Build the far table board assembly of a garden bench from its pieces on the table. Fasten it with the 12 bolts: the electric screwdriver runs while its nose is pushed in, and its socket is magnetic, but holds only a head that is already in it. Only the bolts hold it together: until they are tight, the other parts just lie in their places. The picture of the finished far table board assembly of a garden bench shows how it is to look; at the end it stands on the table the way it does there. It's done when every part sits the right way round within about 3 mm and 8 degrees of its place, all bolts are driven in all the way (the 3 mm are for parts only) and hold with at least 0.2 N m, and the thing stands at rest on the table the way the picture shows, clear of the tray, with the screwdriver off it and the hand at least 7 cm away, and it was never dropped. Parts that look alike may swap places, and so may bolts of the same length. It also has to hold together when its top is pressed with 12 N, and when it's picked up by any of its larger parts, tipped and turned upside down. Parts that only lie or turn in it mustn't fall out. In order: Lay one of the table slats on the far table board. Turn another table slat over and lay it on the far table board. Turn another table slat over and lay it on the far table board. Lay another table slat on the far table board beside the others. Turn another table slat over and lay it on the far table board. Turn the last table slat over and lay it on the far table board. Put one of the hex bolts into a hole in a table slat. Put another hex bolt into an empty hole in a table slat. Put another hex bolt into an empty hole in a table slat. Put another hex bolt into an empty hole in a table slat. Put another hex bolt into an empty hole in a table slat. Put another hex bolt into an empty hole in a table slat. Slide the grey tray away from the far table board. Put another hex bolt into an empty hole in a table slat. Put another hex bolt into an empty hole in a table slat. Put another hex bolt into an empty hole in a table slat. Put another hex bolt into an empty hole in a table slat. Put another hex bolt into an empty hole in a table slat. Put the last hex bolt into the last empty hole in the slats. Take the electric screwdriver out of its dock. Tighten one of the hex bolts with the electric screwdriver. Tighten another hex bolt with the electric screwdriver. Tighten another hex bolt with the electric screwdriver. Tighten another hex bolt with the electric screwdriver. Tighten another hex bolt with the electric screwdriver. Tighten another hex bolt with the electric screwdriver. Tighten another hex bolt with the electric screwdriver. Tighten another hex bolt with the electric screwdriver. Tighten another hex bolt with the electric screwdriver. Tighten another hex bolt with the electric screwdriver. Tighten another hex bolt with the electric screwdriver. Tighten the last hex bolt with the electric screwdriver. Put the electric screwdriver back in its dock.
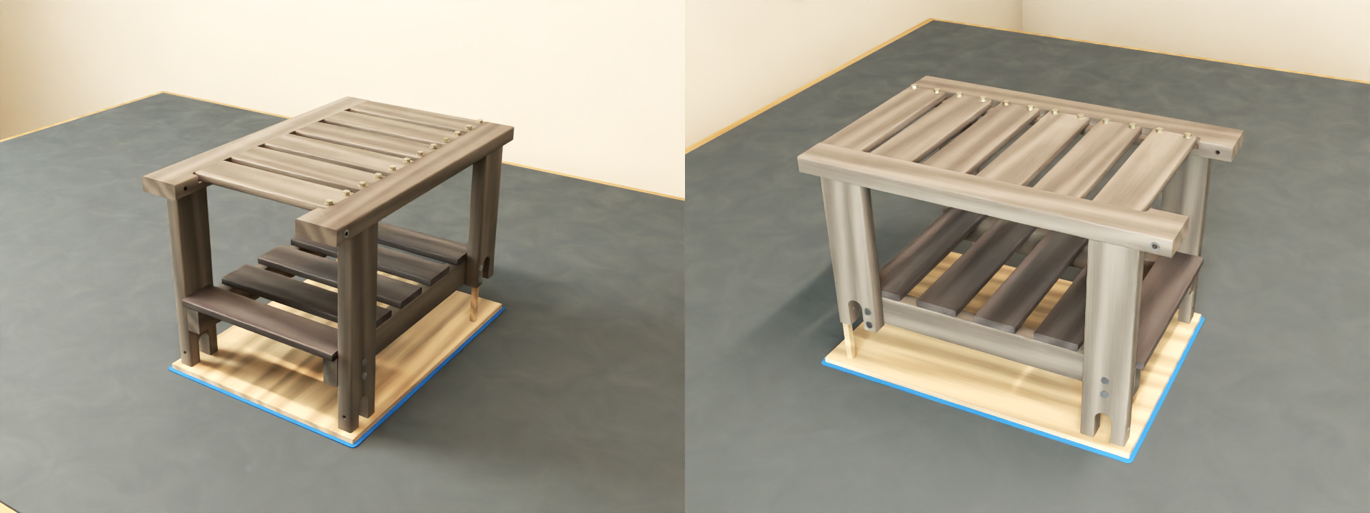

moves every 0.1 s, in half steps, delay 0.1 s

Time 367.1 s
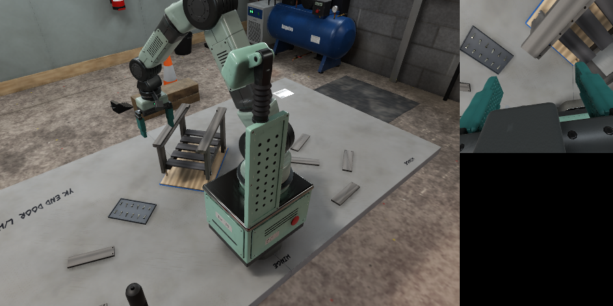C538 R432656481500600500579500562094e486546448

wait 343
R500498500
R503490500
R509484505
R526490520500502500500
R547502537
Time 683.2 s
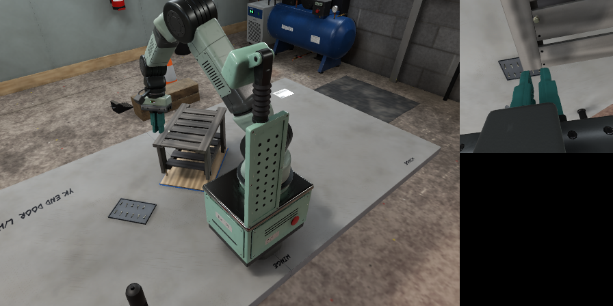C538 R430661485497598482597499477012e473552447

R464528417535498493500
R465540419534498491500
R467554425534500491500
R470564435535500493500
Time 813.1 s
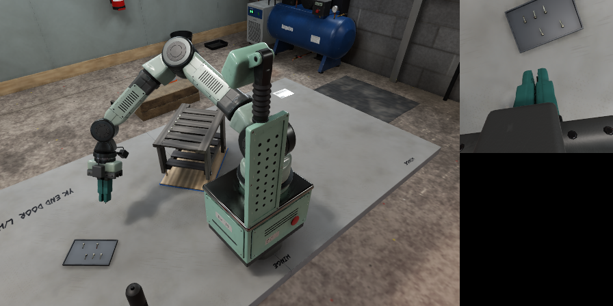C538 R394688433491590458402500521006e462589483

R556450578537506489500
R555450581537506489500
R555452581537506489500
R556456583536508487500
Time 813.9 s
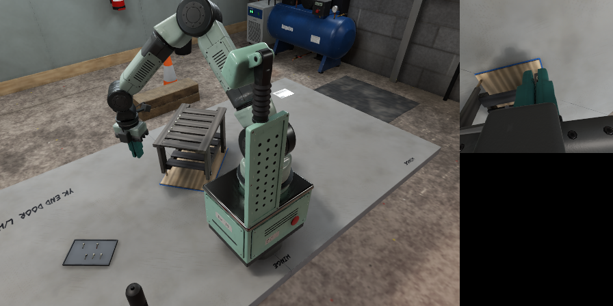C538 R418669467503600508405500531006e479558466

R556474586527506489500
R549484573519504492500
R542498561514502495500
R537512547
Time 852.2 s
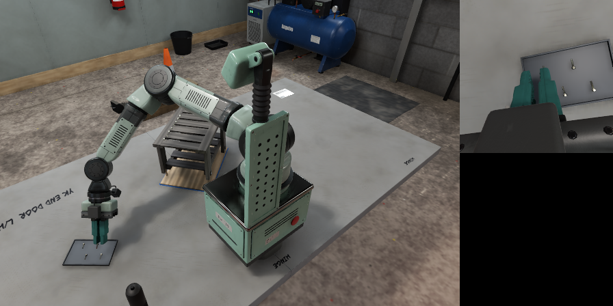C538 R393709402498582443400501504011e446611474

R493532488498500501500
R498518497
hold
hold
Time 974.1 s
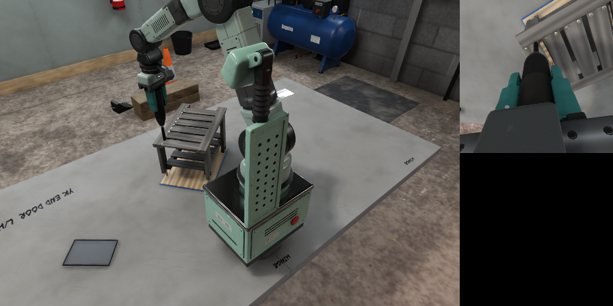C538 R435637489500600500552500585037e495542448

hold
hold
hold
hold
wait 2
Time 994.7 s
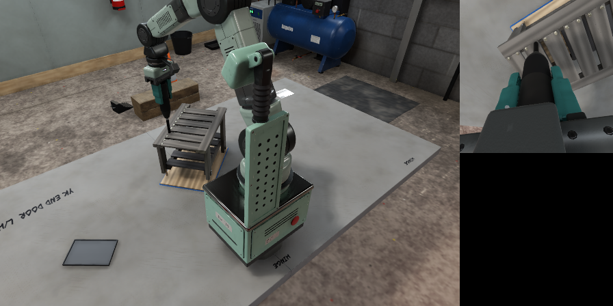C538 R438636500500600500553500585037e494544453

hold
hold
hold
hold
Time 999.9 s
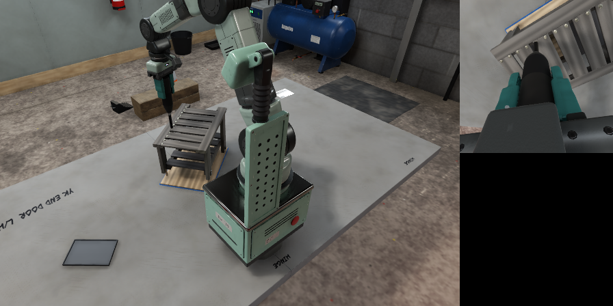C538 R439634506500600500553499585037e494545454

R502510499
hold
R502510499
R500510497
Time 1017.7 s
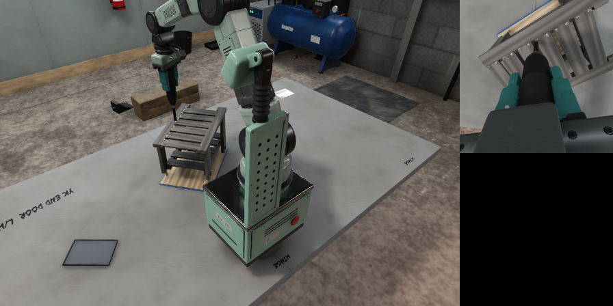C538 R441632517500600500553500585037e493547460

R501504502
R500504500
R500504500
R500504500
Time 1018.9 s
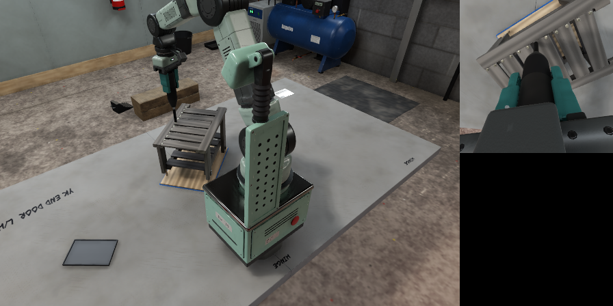C538 R442635517500600499553501585037e493548461

R501510502
R501510502
R501510502
hold
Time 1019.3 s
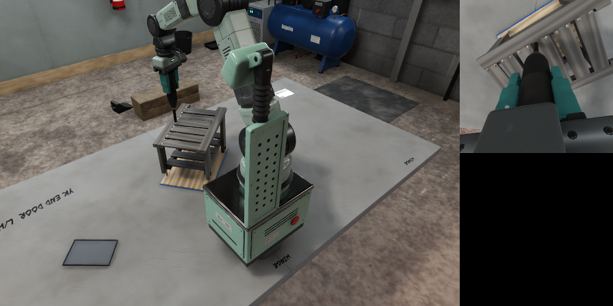C538 R442635517500600499553501585037e493548461

hold
hold
R501510502
hold
hold
hold
hold
R501512502
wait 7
R501514502
hold
hold
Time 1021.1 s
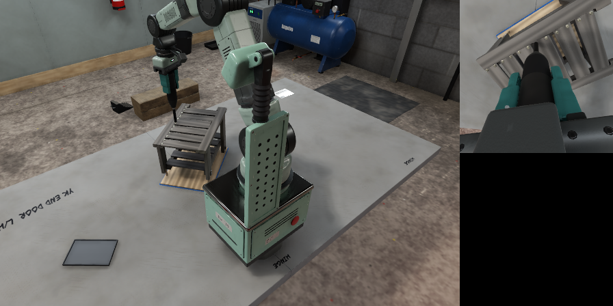C538 R441635517500600499553501585037e493548461

hold
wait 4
R502516503
hold
hold
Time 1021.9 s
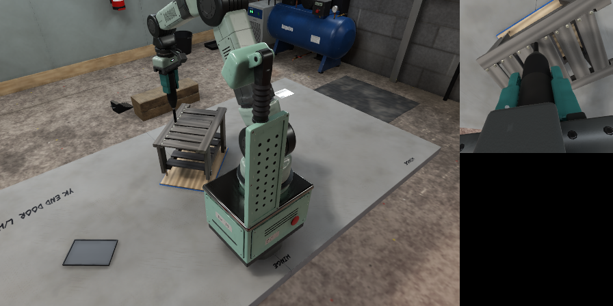C538 R442635517500600499553501585037e493548461

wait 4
R501518502
hold
hold
hold
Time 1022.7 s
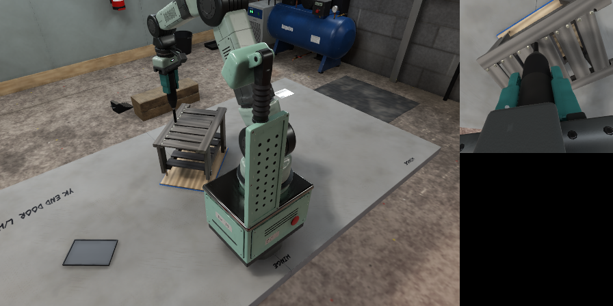C538 R441635517500600498553502585037e493548462

hold
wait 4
R505512506
hold
hold
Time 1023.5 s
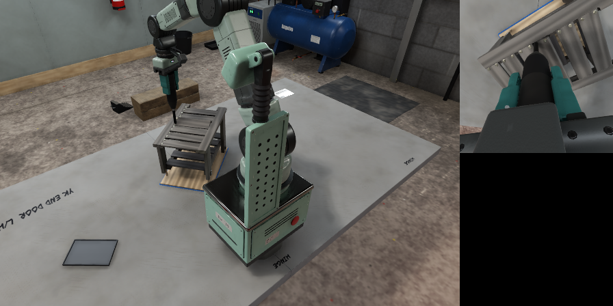C538 R441636517499600497553503585037e492549462

hold
R502512506
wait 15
R503504508
R503496508
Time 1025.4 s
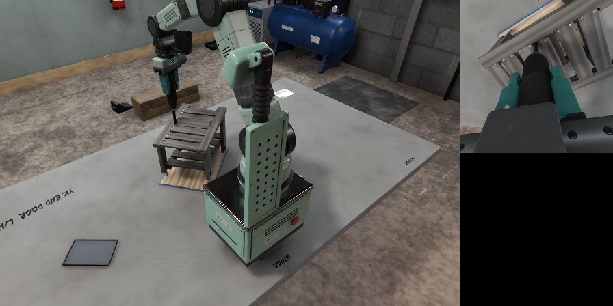C538 R441636517500600497553503585037e492549462

R503490508
R503492508
R504494505
R502498503
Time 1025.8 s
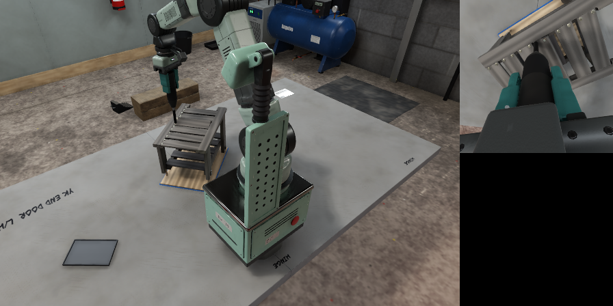C538 R442634517500600497553502585037e493548462

hold
R503502500
R502504503
hold
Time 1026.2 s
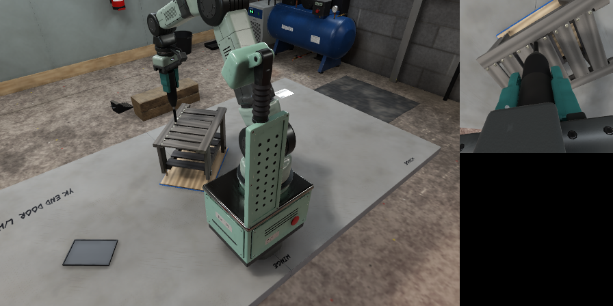C538 R442634517500600499553501585037e493548461

R499502506
R498502504
R498502501
R502502499
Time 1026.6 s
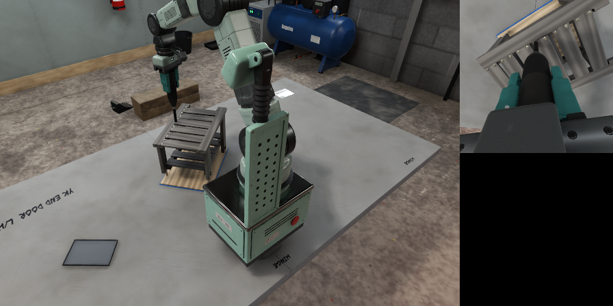C538 R442634518500600499553501585037e493548461

hold
R501502502
hold
R501504502
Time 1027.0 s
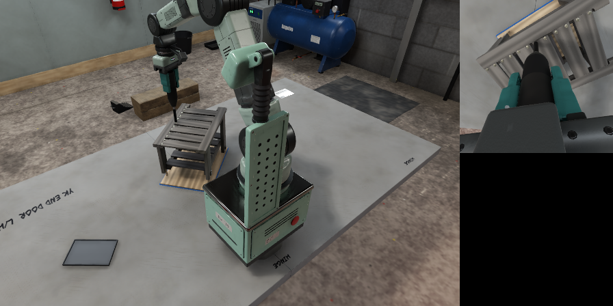C538 R442634517500600499553501585037e493548461

R501506502
R501508502
R500508500
R501510502
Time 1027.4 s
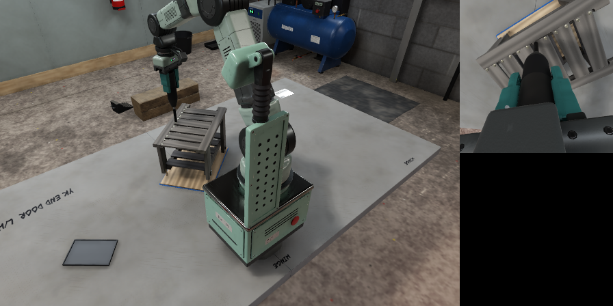C538 R442635517500600499553501585037e493548461

R501510502
hold
R501508504
hold
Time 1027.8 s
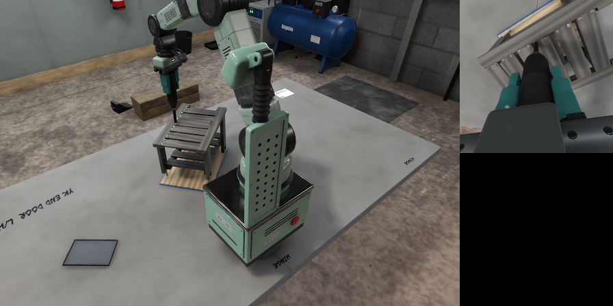C538 R442635517500600498553502585037e493548462

hold
hold
hold
hold
hold
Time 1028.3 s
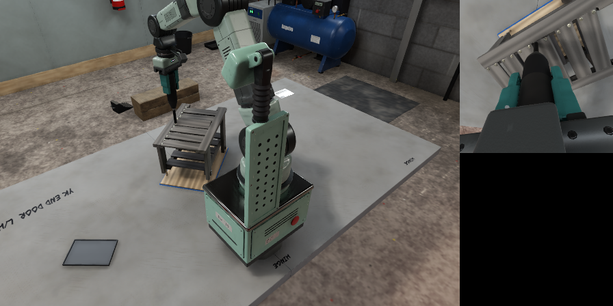C538 R442636517500600497553503585037e493549462

hold
R502508506
hold
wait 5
R502508506
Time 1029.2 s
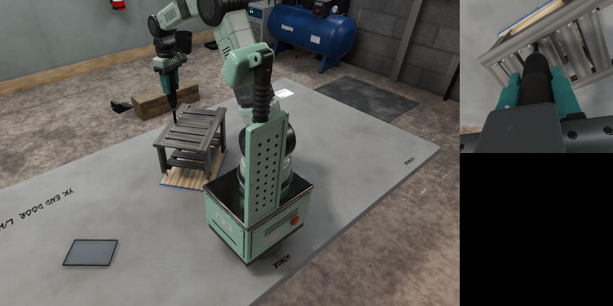C538 R442636517500600497553503585037e493549462

hold
hold
hold
hold
hold
R502510506
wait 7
R502512506
hold
hold
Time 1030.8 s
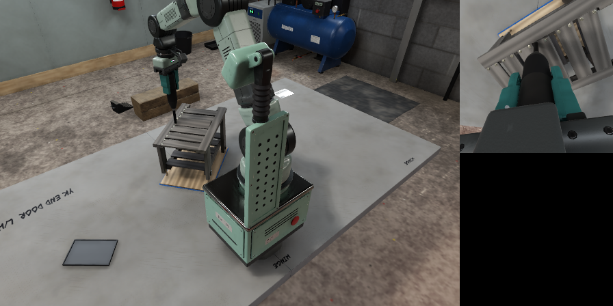C538 R442636517500600497553503585037e493549462

hold
hold
hold
hold
hold
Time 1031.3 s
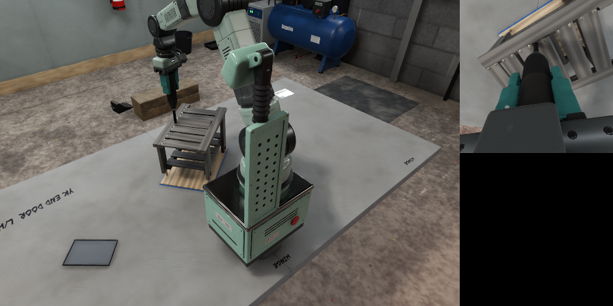C538 R442636517500600497553503585037e493549462

R502514506
hold
hold
hold
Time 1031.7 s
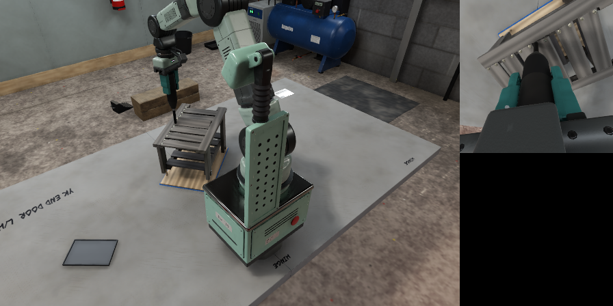C538 R442636517500600497553503585037e493549462

hold
hold
hold
hold
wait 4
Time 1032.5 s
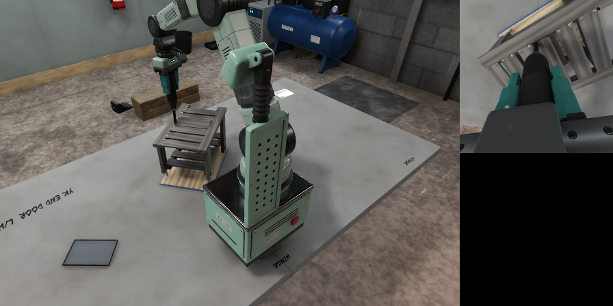C538 R442636517500600497553503585037e493549462

hold
hold
hold
hold
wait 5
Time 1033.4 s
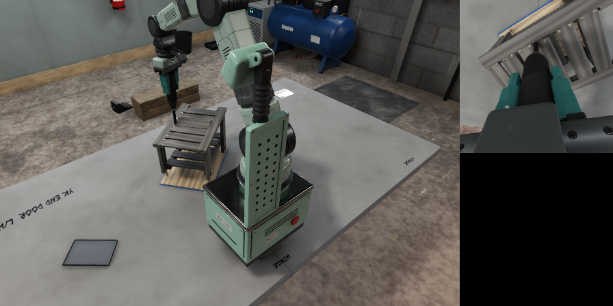C538 R441636517500600496553503585037e492549462

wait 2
R503504508
R503496508
R503490508
R503492508
R502494506
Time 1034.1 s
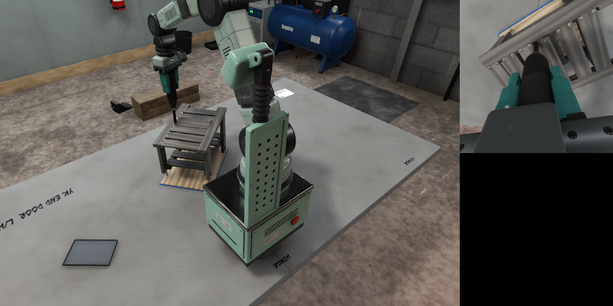C538 R442635517499600497553503585037e493548462

R501498502
hold
R504502502
R504504505
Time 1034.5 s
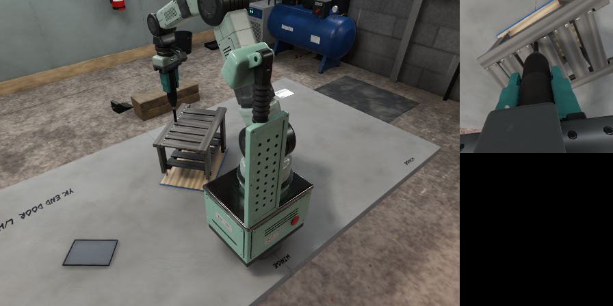C538 R442634517500600499553501585037e493548461

R502504506
R499504506
R497502502
R497502500
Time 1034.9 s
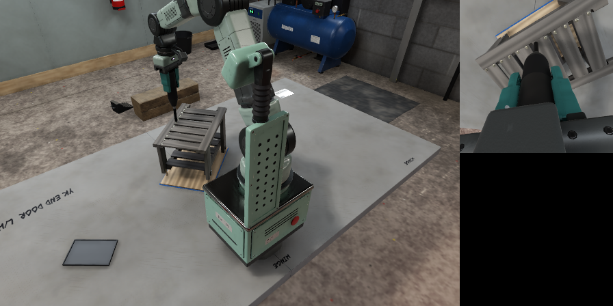C538 R442634518500600499553501585037e493548461

R500502497
hold
R501502502
hold
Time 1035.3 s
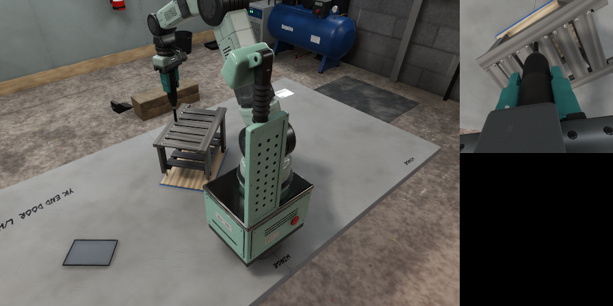C538 R442634518500600500553500585037e493548461

R500504500
R500506500
R500508500
R500510500
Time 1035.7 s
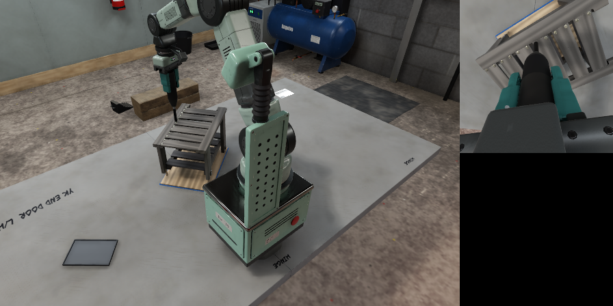C538 R442634518500600499553501585037e493548461

R500510500
R501510502
hold
hold
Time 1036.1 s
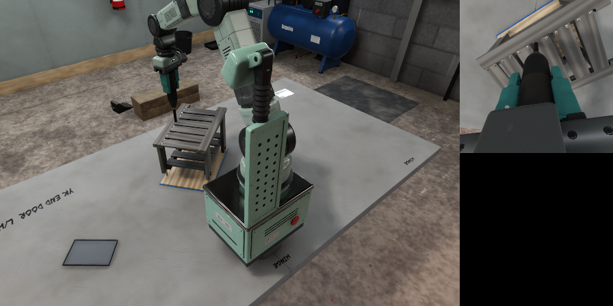C538 R442635517500600498553502585037e493548462

R501510502
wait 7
R501512502
hold
hold
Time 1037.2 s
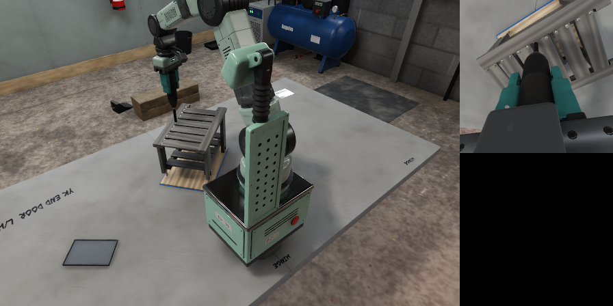C538 R442635517500600499553501585037e493548462

hold
hold
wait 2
R502514503
hold
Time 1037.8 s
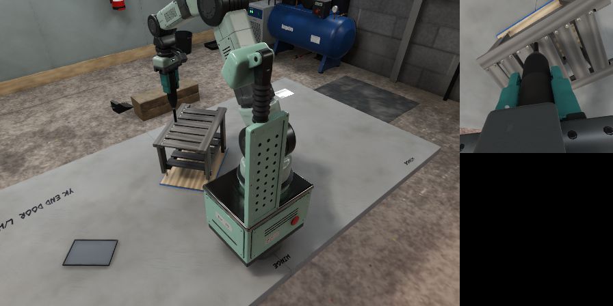C538 R442635517500600499553501585037e493548461

hold
R502510506
hold
hold
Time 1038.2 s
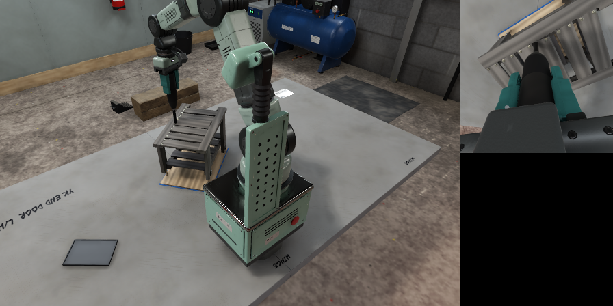C538 R442636517499600497553503585037e493549462

hold
hold
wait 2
R502512506
hold
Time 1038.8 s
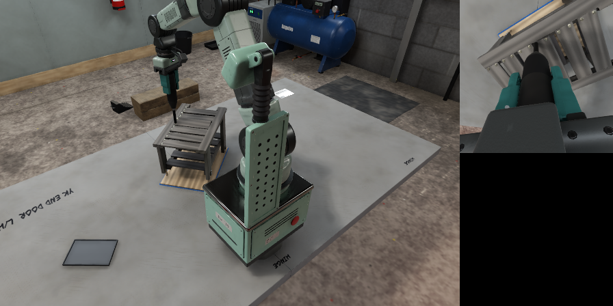C538 R442636517499600497553503585037e493549462

hold
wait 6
R502514506
hold
hold
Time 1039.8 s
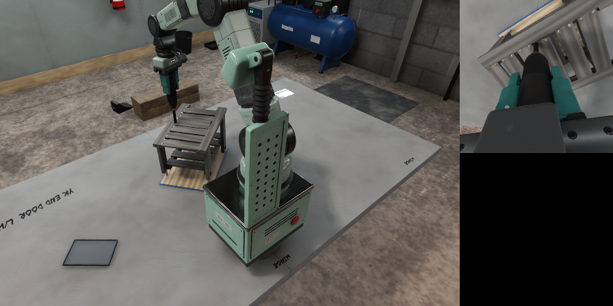C538 R442636517500600497553503585037e493549462

hold
hold
hold
hold
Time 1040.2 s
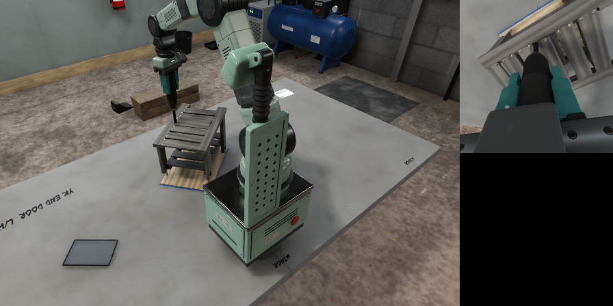C538 R441636517500600497553503585037e493549462

hold
R503514508
hold
hold
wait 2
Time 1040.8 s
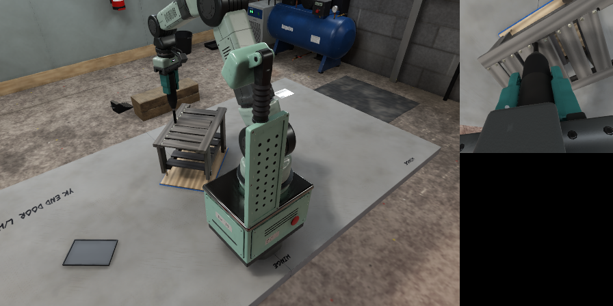C538 R442636517499600496553503585037e493549462

hold
hold
hold
hold
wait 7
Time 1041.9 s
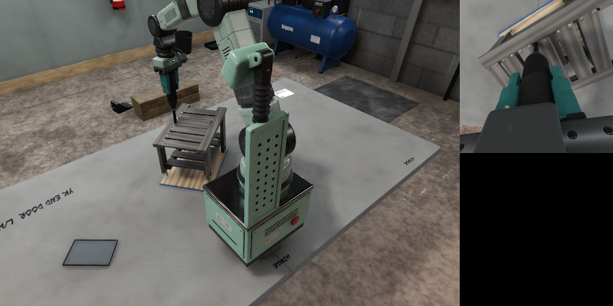C538 R442636517499600496553503585037e493549462

hold
R502508506
R502500506
R502496506
R503494508
R503494508
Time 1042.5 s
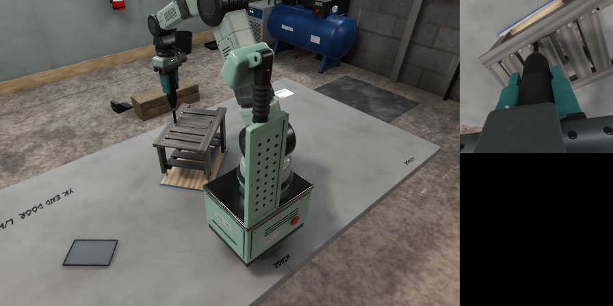C538 R442635517499600497553503585037e493549462

hold
R502496506
hold
hold
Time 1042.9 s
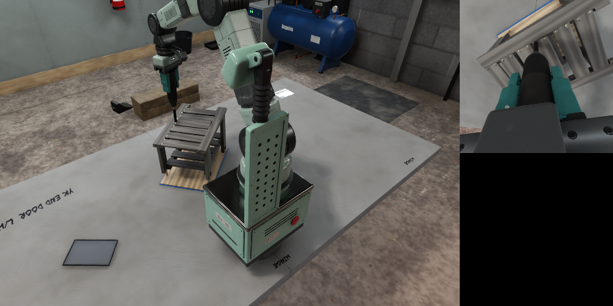C538 R442634518500600499553501585037e493548461

R500502500
hold
hold
hold
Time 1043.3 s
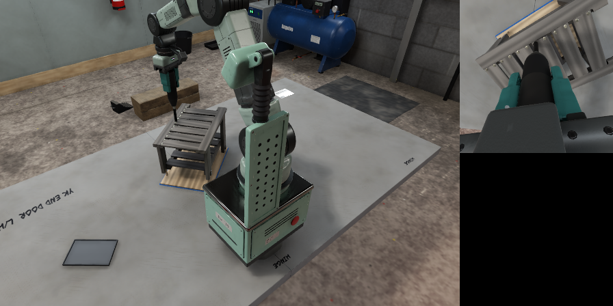C538 R442634518500600499553501585037e493548461

hold
hold
hold
hold
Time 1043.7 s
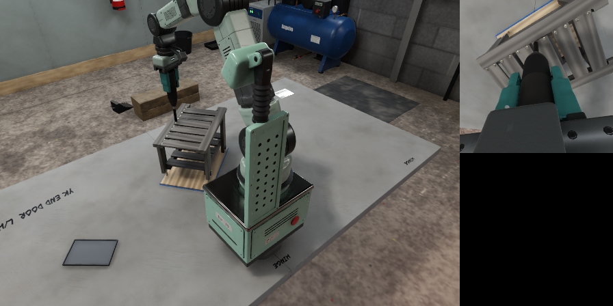C538 R442634518500600499553501585037e493548461

hold
hold
hold
hold
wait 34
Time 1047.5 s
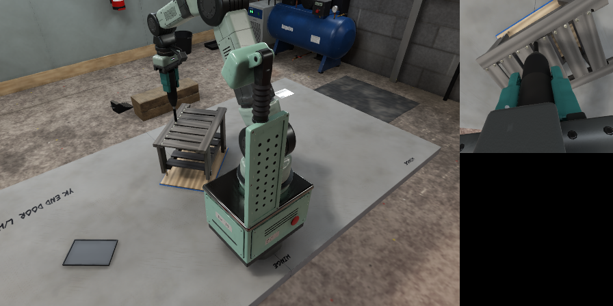C538 R442634518500600499553501585037e493548461

hold
hold
hold
hold
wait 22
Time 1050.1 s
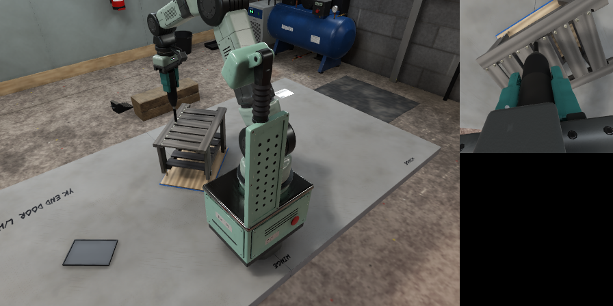C538 R442634518500600499553501585037e493548461

hold
hold
hold
hold
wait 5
